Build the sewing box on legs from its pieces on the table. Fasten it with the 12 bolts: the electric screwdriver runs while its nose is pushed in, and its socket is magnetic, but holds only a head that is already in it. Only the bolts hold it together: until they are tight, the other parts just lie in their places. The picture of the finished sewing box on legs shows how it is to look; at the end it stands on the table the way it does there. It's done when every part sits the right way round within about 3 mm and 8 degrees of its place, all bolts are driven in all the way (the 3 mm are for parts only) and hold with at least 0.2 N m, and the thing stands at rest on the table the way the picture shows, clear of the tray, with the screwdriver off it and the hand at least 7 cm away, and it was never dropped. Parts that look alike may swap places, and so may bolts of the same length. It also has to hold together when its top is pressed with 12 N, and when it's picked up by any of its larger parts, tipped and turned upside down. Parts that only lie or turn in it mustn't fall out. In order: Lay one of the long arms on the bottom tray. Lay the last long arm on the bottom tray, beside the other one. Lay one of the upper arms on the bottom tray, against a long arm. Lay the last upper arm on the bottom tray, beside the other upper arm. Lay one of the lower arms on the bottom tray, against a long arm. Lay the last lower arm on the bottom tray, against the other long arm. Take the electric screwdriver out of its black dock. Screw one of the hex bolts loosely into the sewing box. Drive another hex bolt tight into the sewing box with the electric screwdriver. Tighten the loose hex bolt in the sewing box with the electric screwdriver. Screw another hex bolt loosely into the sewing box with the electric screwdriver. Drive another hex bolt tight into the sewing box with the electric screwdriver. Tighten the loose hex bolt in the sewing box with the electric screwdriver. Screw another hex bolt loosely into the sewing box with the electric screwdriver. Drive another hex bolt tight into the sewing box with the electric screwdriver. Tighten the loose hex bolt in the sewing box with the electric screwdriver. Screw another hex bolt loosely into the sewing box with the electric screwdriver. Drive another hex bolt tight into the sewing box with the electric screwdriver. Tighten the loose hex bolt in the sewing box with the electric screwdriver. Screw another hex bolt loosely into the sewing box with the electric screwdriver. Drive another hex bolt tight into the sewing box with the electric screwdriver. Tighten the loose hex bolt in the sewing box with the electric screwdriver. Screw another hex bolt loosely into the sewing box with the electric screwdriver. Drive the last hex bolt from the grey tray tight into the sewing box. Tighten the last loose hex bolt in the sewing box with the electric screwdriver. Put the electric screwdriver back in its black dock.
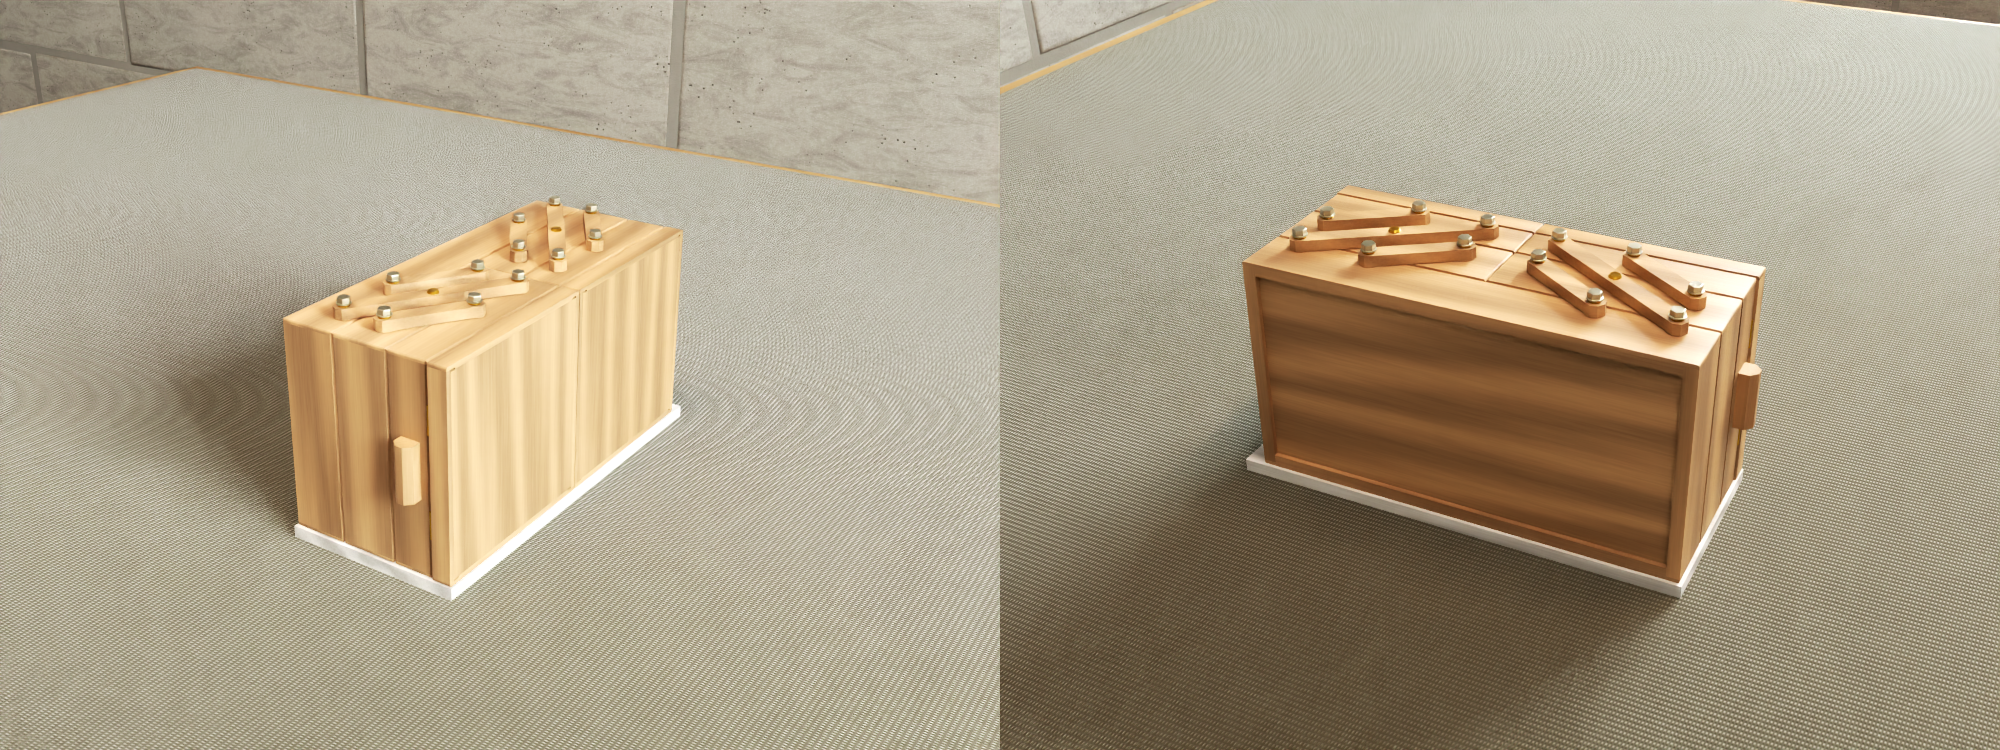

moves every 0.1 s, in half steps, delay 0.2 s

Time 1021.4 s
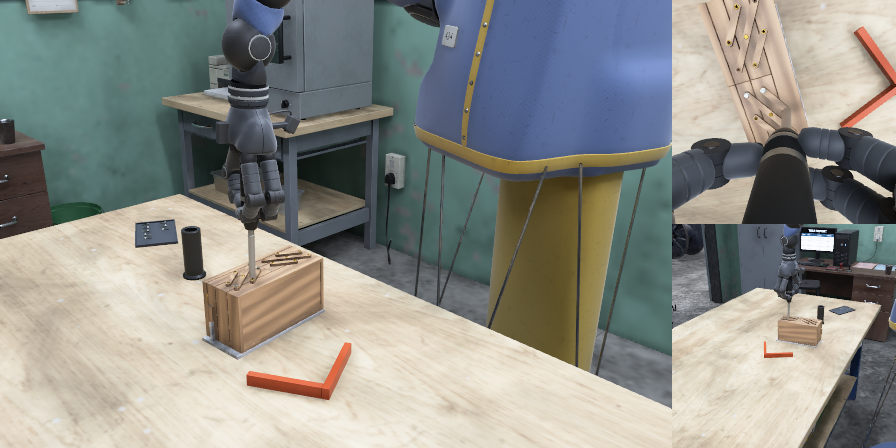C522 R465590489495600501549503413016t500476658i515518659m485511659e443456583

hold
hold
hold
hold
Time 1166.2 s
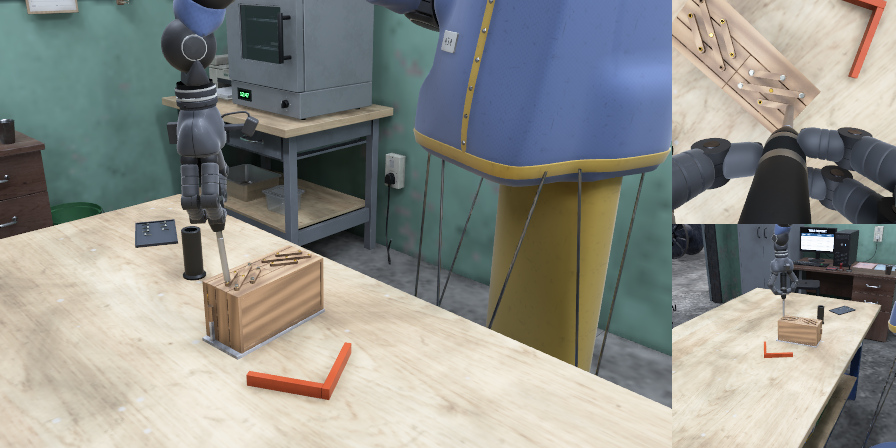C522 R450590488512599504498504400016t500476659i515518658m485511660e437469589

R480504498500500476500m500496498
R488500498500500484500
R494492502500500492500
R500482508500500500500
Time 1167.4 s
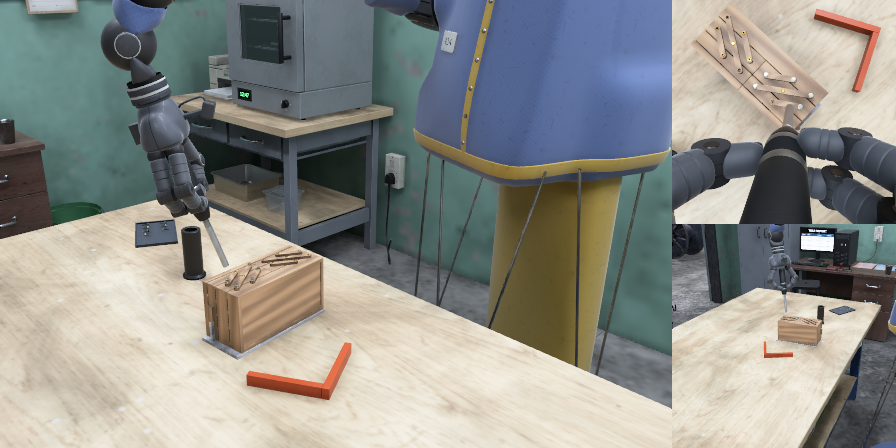C522 R444587491529596505499506400016t500476659i515518658m485511660e435471592

hold
hold
hold
hold
hold
hold
hold
hold
hold
hold
hold
hold
hold
hold
hold
hold
hold
hold
hold
hold
hold
hold
hold
hold
hold
hold
hold
hold
hold
hold
hold
hold
Rt500512494
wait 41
Rm500495497
hold
hold
hold
hold
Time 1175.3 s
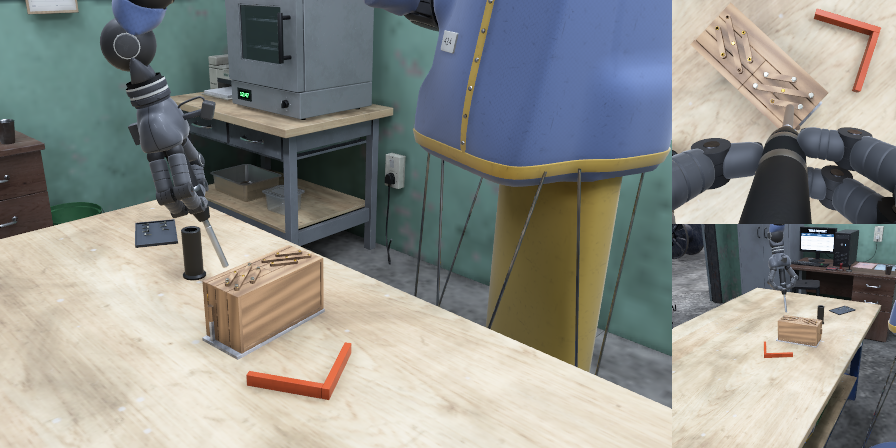C522 R444587491529596505499506400016t500476659i515518658m485511660e435471592

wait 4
R502490502
R500470510500500502500e504478508
R494456524500500504500
R481462556500498506500
R467480582500498506500
R461488591500500506500e481482580
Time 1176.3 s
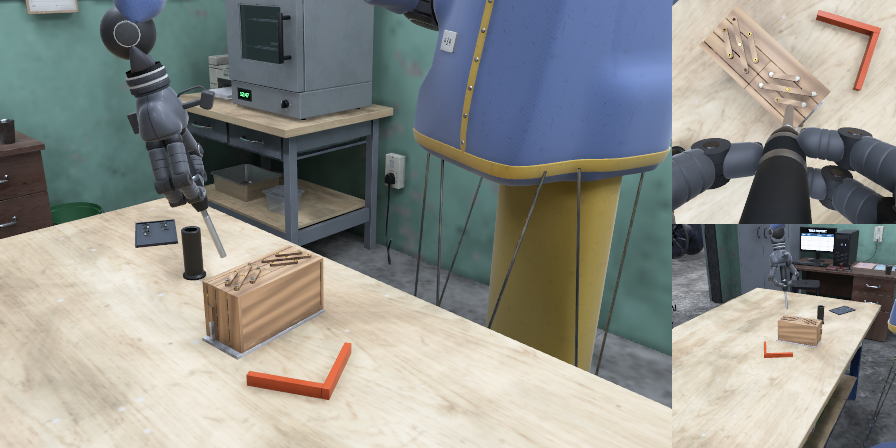C522 R443581495527596505499506400016t500476659i515518658m485511660e434465598

R461492591500500506500
R465492589500498506500e489484576
R465494589502498506500
R465492591502500506500
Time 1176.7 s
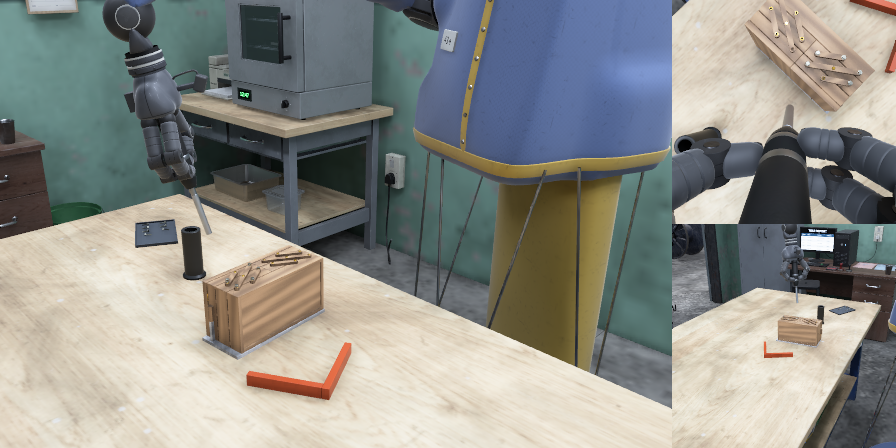C522 R434580515522597505499505400016t500476659i515518658m485511660e430461618

R463490591502500506500e495488578
R463494591502498506500
R463494589502498506500e501490574
R463494589500498506500
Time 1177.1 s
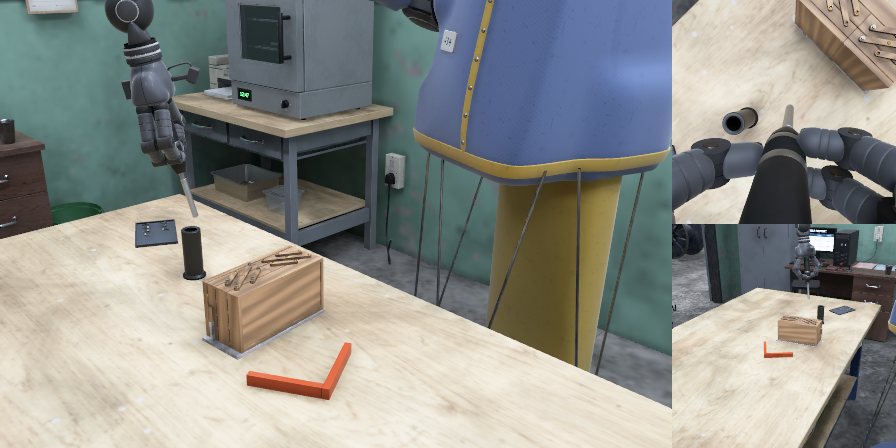C522 R425579535518598505500505400016t500476659i515518658m485511660e429458636

R465494589500500506500e503494576
R465494589502500506500
R465494591502498506500e509494572
R465496591502498506500
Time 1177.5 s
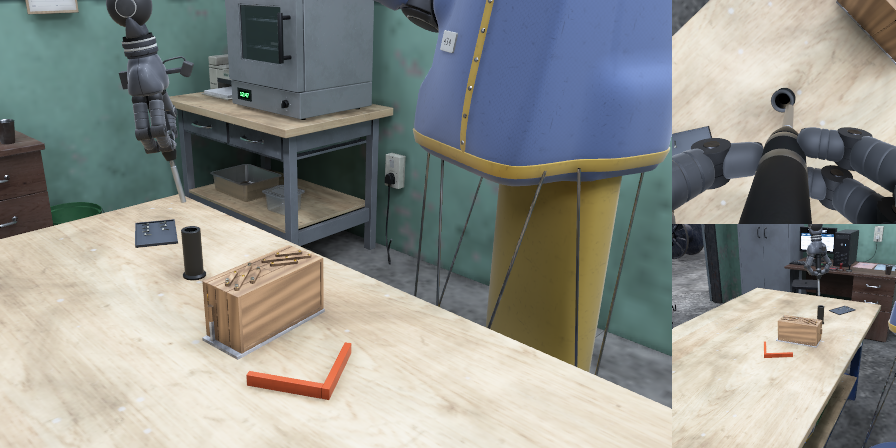C522 R415579558513599505500505400016t500476659i515518658m485511660e430456654

R465494591502500506500
R465494591502500506500e513500572
R463496591502498506500
R463492587502498508500e517502570
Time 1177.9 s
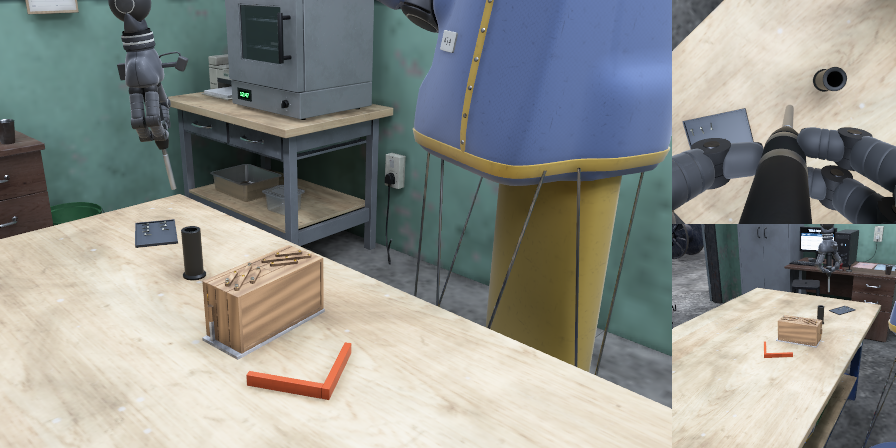C522 R408579576509599505501505400016t500476659i515518658m485511660e433456671

R463496589502500508500
R465502589500500506500e517510568
R467514586500498506500
R471534578502498508500
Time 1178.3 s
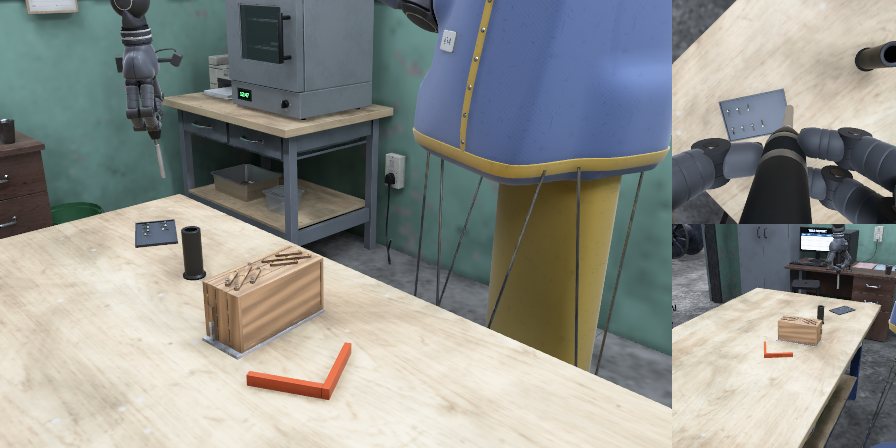C522 R399579596504600505501505400016t500476659i515518658m485511660e437457688

R477558564502498510500e503538542
R489580540502500510500
R502590518502500508500e484548506
R506592504502498508500
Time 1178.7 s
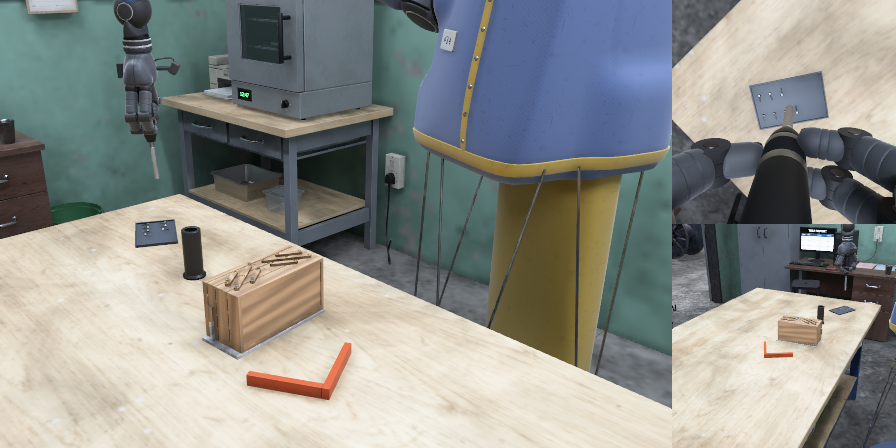C522 R392589612499600505502505400016t500476659i515518658m485511660e438464697

R508584496500498506500
R510564496500500506500e484556506
R508540498e488554514
R506518500
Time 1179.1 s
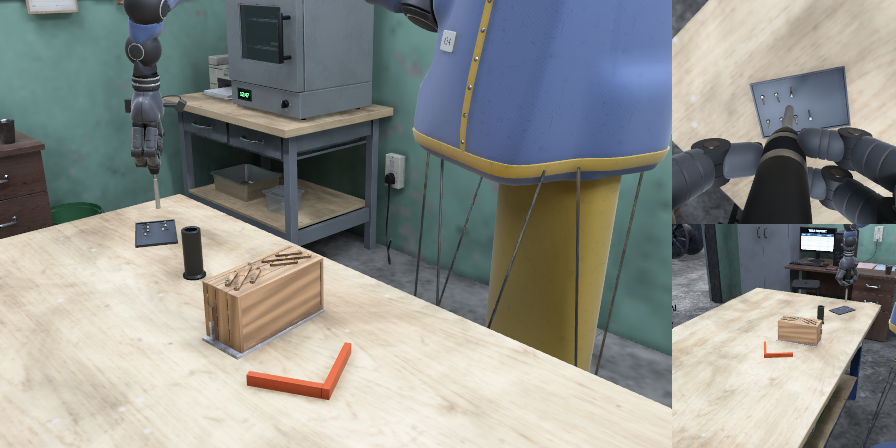C522 R392609613495600506503506400016t500476659i515518658m485511660e434474696

hold
hold
hold
hold
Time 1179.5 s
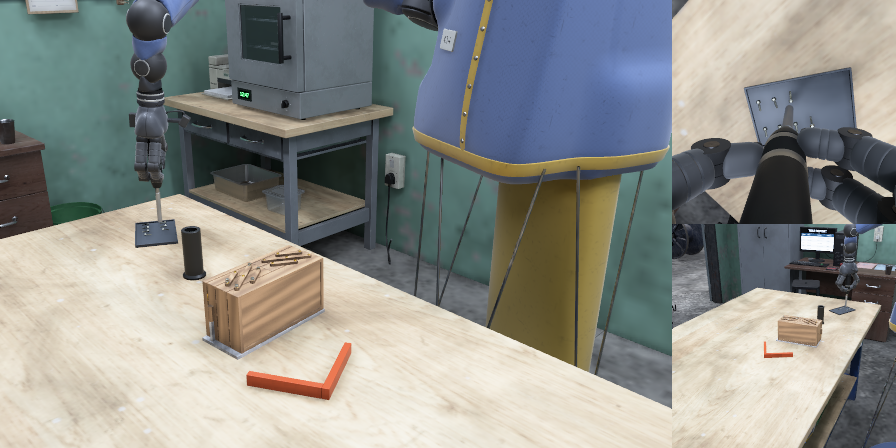C522 R393613613494600506502506400016t500476659i515518658m485511660e434478698

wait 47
Ri500485492
hold
hold
hold
hold
hold
hold
hold
hold
hold
hold
hold
hold
hold
hold
hold
hold
hold
hold
hold
hold
hold
hold
hold
hold
hold
hold
hold
hold
hold
hold
hold
hold
hold
hold
hold
hold
hold
hold
hold
R506500498
R510512498e498536514
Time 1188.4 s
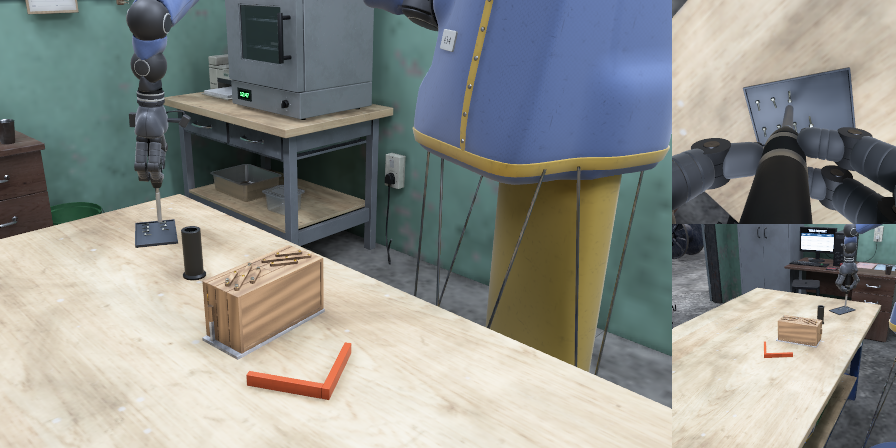C522 R393613613493600506502506400016t500476659i515518658m485511660e434478698

R512518500
R508516502e498534512
R504506498
R504504498
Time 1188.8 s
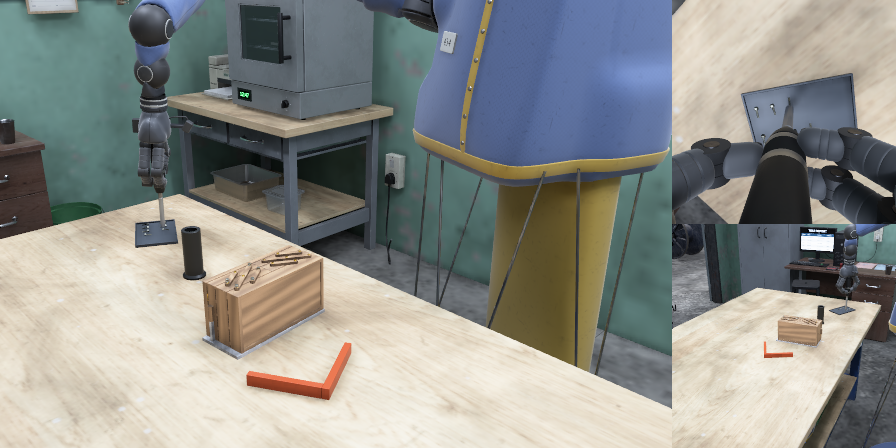C522 R394617613493600506502506400016t500476659i515518658m485511660e433484699

R504500496500502500500
R506498496500510500500
R506498494498520500500
R508498490498528500500
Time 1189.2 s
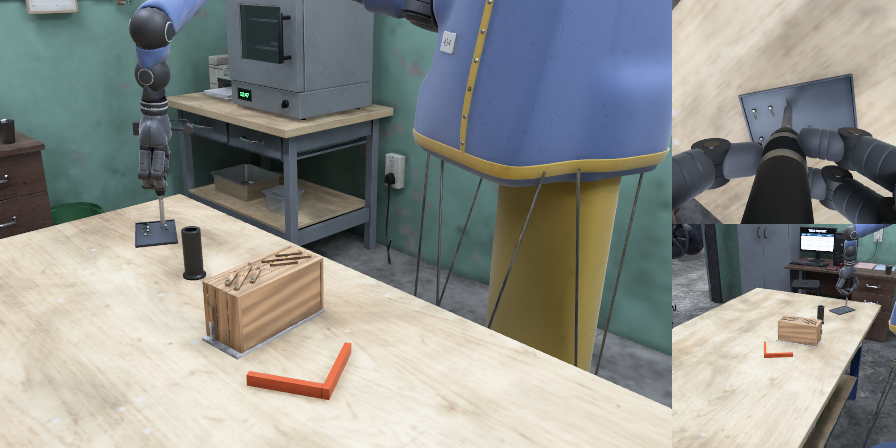C522 R395618613494600506499506400015t500476659i515518658m485511659e433485699

R510498488500534500500t500512495e492504486
R510498486500536500500
R510498486500538500500
R512498488500538500500
